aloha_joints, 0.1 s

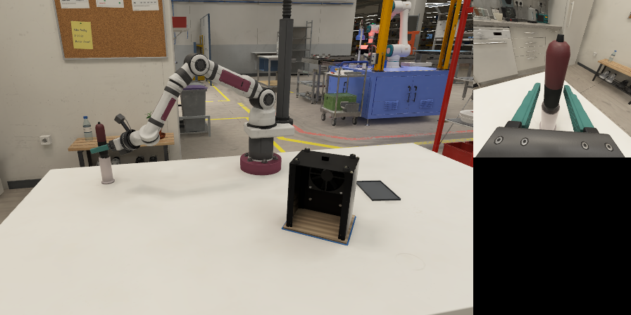R joints 71 58 89 -129 65 -51, 11 -612 132, -55 -78 -31, -82 57 1, 48. Camera 1206 -345 497, -92 19 -34, 20 98 -1
[1.245, 1.007, 1.555, -2.247, 1.135, -0.883, 0.60]

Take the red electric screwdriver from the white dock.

[1.252, 1.013, 1.546, -2.254, 1.129, -0.877, 0.60]
